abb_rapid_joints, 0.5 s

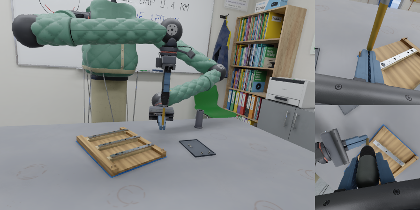R joints 77 15 -82 92 -102 95 2, 760 129 255, -1 0 -100, 96 -28 -1, 31. L joints 52 49 -90 116 -26 -53 -85, 748 132 93, 92 -26 -31, -27 -96 0, 2. Torso joints 755. Camera 1452 -152 362, -91 33 -23, 33 94 7
T_ROB_R: MoveAbsJ [77.4,15.1,-81.7,92.1,-102.2,94.9,2.1], vmax, fine, tool0;
T_ROB_R: g_MoveTo 31.1;
T_ROB_L: MoveAbsJ [51.7,49.4,-90.4,116.2,-25.6,-53.3,-84.8], vmax, fine, tool0;
T_ROB_L: g_MoveTo 1.6;
Set_torso [754.7];

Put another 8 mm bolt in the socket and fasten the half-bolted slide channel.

T_ROB_R: MoveAbsJ [75.8,14.8,-79.8,92.2,-103.8,96.4,34.0], vmax, fine, tool0;
T_ROB_R: g_MoveTo 0.0;
T_ROB_L: MoveAbsJ [51.6,49.4,-90.3,116.2,-25.9,-53.3,-84.7], vmax, fine, tool0;
T_ROB_L: g_MoveTo 0.0;
